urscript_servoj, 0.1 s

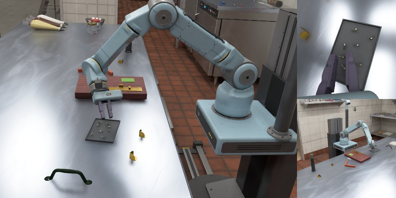R joints -8 51 -14 91 34 89 9, 589 129 51, -20 72 -66, 96 27 0, 16. Torso joints 429. Base. Camera 576 1105 586, -13 -89 -43, -99 11 7
servoj([-0.1411, 0.8972, -0.2503, 1.5902, 0.5849, 1.5528, 0.1512])
rq_move(198)
set_torso([0.429])
set_base([0.000, 0.000, 0.0000])

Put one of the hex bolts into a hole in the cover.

servoj([-0.1055, 0.9428, -0.2001, 1.5032, 0.4499, 1.6483, 0.0879])
